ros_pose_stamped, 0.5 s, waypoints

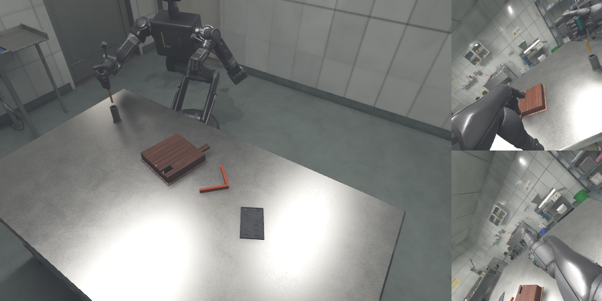R 700 -51 307, 44 90 2, 90 -44 0, 0, tips 65 95 80, 22 50 75, 5 48 75, -12 45 74, -30 49 75. L 492 304 273, 30 -7 -95, -93 20 -31, 71, tips 15 12 123, 16 -104 124, 6 -44 74, -10 -40 66, -21 -39 60. Base. Camera 1805 895 1059, -70 -22 -68, -31 95 1
right_pose: {position: {x: 0.6999, y: -0.0505, z: 0.3068}, orientation: {x: -0.596, y: -0.370, z: -0.604, w: 0.378}}
right_gripper: {position: 0.0000}
right_thumb: {thumb_x: 0.0646, thumb_y: 0.0953, thumb_z: 0.0799}
right_index: {index_x: 0.0225, index_y: 0.0498, index_z: 0.0753}
right_middle: {middle_x: 0.0049, middle_y: 0.0477, middle_z: 0.0748}
right_ring: {ring_x: -0.0121, ring_y: 0.0454, ring_z: 0.0740}
right_little: {little_x: -0.0297, little_y: 0.0495, little_z: 0.0753}
left_pose: {position: {x: 0.4920, y: 0.3035, z: 0.2726}, orientation: {x: -0.620, y: 0.768, z: -0.123, w: 0.099}}
left_gripper: {position: 0.0707}
left_thumb: {thumb_x: 0.0146, thumb_y: 0.0116, thumb_z: 0.1229}
left_index: {index_x: 0.0155, index_y: -0.1045, index_z: 0.1242}
left_middle: {middle_x: 0.0060, middle_y: -0.0436, middle_z: 0.0744}
left_ring: {ring_x: -0.0097, ring_y: -0.0405, ring_z: 0.0659}
left_little: {little_x: -0.0209, little_y: -0.0391, little_z: 0.0596}
base: {forward: 0.0000, left: 0.0000, turn_left: 0.000}

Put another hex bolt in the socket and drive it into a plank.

right_pose: {position: {x: 0.6991, y: -0.0503, z: 0.3188}, orientation: {x: -0.598, y: -0.371, z: -0.602, w: 0.377}}
right_thumb: {thumb_x: 0.0643, thumb_y: 0.0955, thumb_z: 0.0800}
right_index: {index_x: 0.0226, index_y: 0.0497, index_z: 0.0728}
right_middle: {middle_x: 0.0050, middle_y: 0.0483, middle_z: 0.0727}
right_ring: {ring_x: -0.0122, ring_y: 0.0451, ring_z: 0.0716}
right_little: {little_x: -0.0297, little_y: 0.0497, little_z: 0.0750}
left_pose: {position: {x: 0.4918, y: 0.3036, z: 0.2728}, orientation: {x: -0.620, y: 0.768, z: -0.123, w: 0.099}}
left_gripper: {position: 0.0710}
left_thumb: {thumb_x: 0.0147, thumb_y: 0.0118, thumb_z: 0.1229}
left_index: {index_x: 0.0156, index_y: -0.1057, index_z: 0.1238}
left_middle: {middle_x: 0.0060, middle_y: -0.0437, middle_z: 0.0744}
left_ring: {ring_x: -0.0097, ring_y: -0.0406, ring_z: 0.0655}
left_little: {little_x: -0.0208, little_y: -0.0392, little_z: 0.0593}
base: {forward: 0.0001, left: -0.0002, turn_left: 0.000}
